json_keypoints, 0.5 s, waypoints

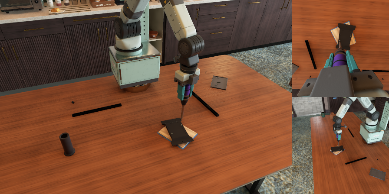R 466 81 971, 0 0 -100, 23 -97 0, 37. Camera 1099 -329 1505, -76 28 -59, 35 94 -1
{"arm": {"points": [465.7, 81.2, 1091.3, 459.2, 108.6, 971.2, 472.5, 53.1, 971.4]}}

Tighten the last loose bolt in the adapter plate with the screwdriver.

{"arm": {"points": [464.4, 83.9, 1083.8, 459.2, 106.6, 963.8, 470.2, 60.8, 963.9]}}
